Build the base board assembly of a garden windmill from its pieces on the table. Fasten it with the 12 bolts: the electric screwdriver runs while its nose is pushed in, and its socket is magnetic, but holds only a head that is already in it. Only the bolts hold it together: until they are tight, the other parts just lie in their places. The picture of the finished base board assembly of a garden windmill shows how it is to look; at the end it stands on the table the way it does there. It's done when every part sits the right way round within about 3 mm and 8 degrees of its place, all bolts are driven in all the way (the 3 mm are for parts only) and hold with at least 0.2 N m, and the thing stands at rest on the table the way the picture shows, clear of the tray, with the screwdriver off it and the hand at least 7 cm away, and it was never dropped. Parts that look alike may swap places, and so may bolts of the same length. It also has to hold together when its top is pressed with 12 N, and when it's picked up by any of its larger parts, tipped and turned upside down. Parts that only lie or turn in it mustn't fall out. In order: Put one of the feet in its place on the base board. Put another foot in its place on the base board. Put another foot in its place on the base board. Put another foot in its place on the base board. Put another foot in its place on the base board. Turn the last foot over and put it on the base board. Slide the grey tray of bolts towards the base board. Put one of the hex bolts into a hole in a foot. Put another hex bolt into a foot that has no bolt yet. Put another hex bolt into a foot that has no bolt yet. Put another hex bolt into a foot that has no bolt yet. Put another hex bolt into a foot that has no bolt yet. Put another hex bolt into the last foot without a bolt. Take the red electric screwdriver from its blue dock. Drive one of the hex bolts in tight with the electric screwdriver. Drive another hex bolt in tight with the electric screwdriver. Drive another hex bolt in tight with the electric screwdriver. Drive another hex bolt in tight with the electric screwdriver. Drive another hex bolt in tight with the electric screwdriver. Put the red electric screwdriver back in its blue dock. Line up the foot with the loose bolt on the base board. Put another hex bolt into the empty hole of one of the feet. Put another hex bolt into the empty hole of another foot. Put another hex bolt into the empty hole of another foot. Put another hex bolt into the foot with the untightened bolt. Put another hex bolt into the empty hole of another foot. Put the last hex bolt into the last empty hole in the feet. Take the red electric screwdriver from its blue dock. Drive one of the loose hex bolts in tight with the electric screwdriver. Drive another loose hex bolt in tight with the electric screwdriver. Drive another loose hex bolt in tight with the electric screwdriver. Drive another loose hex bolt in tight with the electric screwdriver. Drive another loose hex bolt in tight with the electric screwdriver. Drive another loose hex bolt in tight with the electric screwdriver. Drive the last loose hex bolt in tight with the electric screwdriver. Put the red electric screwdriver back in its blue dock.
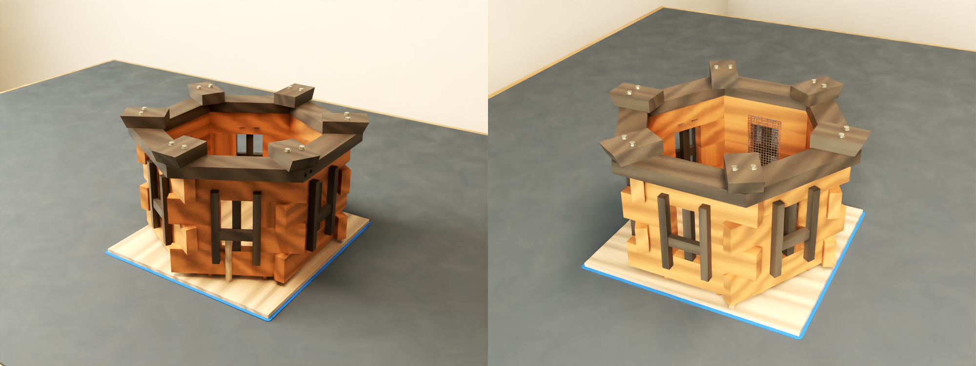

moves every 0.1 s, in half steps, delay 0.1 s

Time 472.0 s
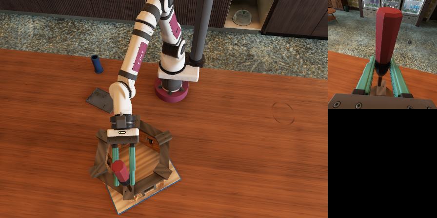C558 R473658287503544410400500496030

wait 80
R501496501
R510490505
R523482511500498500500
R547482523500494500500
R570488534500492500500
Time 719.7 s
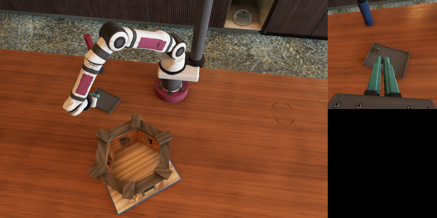C558 R424714397503575566596517477006

R558444438478526520500
R557446431478526520500
R555448427476526518500
R554452422476526518500
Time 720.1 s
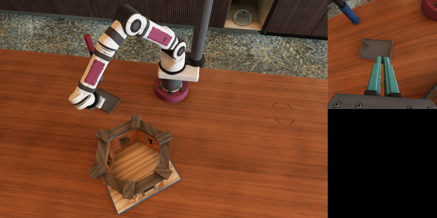C558 R436701382500586551585527455006

R553454418476524518500
R550458415478524517500
R549460411476524518500
R548464409476526518500
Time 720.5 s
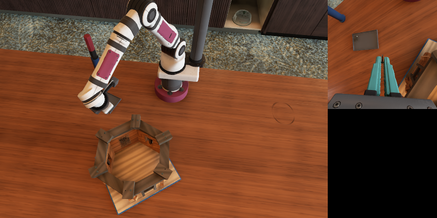C558 R446691364494593537572530437006

R545466406476524518500
R544470402476524518500
R540472400476524521500
R536476399476524521500
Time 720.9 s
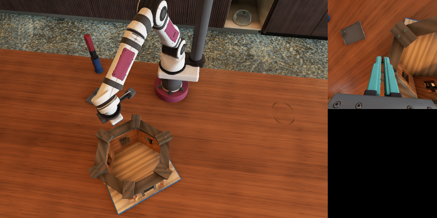C558 R455684345486596524555528421006

R533480396475524520500
R532482394475524520500
R530484396475524520500
R529488394475524520500
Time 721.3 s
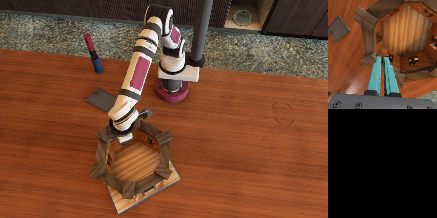C558 R460680326476596514538523410006

R528492393473522521500
R523496394475522523500
R520500399476522521500
R518506406475522520500
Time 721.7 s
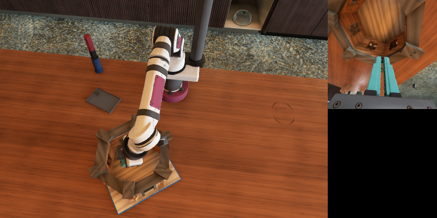C558 R465678305463593504520512403006

R516510416476520518500
R511516437482516516500
R504520459485512513500
R500520479
